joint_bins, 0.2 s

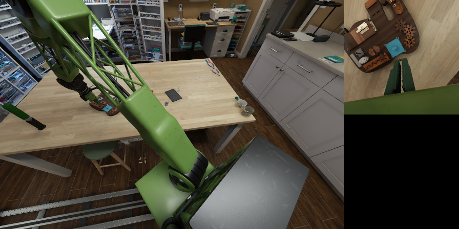R joints -17 36 111 -21 35 117, 780 163 105, 6 -20 -98, -99 -13 -4, 6. Torso joints 555. Base. Camera -2 145 710, 48 -41 -78, -65 -76 0

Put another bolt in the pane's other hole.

128 128 128 128 128 128 0 128 125 124 131
